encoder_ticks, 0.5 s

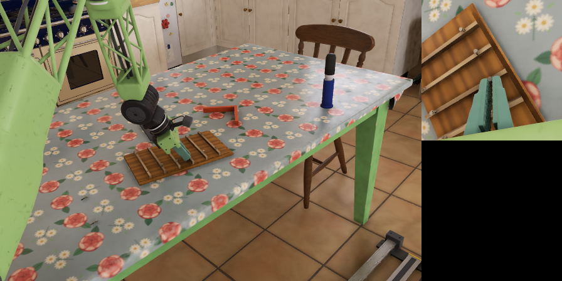R joints 5 48 118 -90 24 160, 810 -171 15, 20 -43 -88, -97 -24 -11, 6. Torso joints 609. Base. Camera -150 -360 633, 86 10 -50, 8 -99 -7
2109,2589,3386,1020,2321,3864,6,609,0,0,2048

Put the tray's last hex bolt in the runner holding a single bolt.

2109,2588,3386,1021,2320,3862,21,609,0,0,2048
